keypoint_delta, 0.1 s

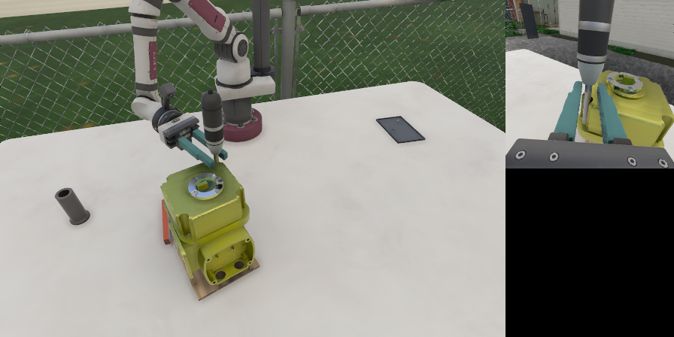R -88 354 446, 72 14 -68, -68 1 -73, 23. Camera 561, -2 65 76, 100 4 0

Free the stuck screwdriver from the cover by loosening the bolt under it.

R513500511479500471470500480
